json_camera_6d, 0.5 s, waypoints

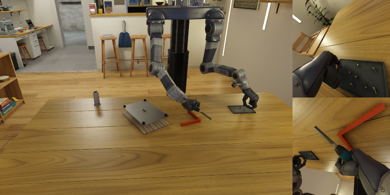R 327 28 1266, 80 -26 55, -2 89 45, 0, tips 35 63 103, 20 37 68, 5 36 69, -9 31 66, -21 29 65. L 680 74 1330, 2 90 44, -65 -32 69, 0, tips 18 -40 106, 19 -53 108, 6 -44 64, -10 -42 57, -21 -41 52. Base. Camera 677, -2 -90 -44
{"right": {"position": [0.327, 0.028, 1.266], "rotation": [0.602, 0.369, -0.708, -0.020, 0.893, 0.449], "gripper": 0.000, "thumb": [0.035, 0.063, 0.103], "index": [0.020, 0.037, 0.068], "middle": [0.005, 0.036, 0.069], "ring": [-0.009, 0.031, 0.066], "little": [-0.021, 0.029, 0.065]}, "left": {"position": [0.680, 0.074, 1.330], "rotation": [-0.760, 0.301, -0.576, -0.649, -0.320, 0.690], "gripper": 0.000, "thumb": [0.018, -0.040, 0.106], "index": [0.019, -0.053, 0.108], "middle": [0.006, -0.044, 0.064], "ring": [-0.010, -0.042, 0.057], "little": [-0.021, -0.041, 0.052]}, "base": [0.000, 0.000, 0.000]}

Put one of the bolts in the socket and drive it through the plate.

{"right": {"position": [0.327, 0.028, 1.266], "rotation": [0.602, 0.368, -0.708, -0.026, 0.896, 0.444], "gripper": 0.000, "thumb": [0.034, 0.065, 0.102], "index": [0.021, 0.045, 0.059], "middle": [0.005, 0.042, 0.056], "ring": [-0.010, 0.041, 0.047], "little": [-0.022, 0.040, 0.047]}, "left": {"position": [0.646, 0.078, 1.324], "rotation": [-0.631, 0.355, -0.690, -0.775, -0.264, 0.574], "gripper": 0.000, "thumb": [0.019, -0.043, 0.104], "index": [0.020, -0.049, 0.105], "middle": [0.006, -0.044, 0.064], "ring": [-0.010, -0.042, 0.057], "little": [-0.021, -0.041, 0.052]}, "base": [0.000, 0.000, 0.000]}
